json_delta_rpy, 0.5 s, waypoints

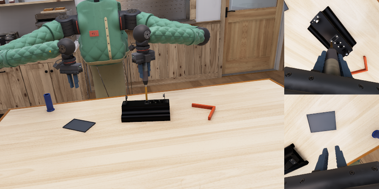R 678 -142 202, 0 0 -100, -42 -91 0, 20. L 742 233 240, 0 0 -100, -42 91 0, 31. Base. Camera 1909 113 635, -92 8 -39, 12 99 -8

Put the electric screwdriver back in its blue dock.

{"right": {"position": {"x": -0.1, "y": -0.3, "z": -0.3}}, "left": {"position": {"x": -0.2, "y": -1.4, "z": 15.5}, "rotation": {"roll": 0.0, "pitch": -0.1, "yaw": 0.0}, "grip": 0.19}}
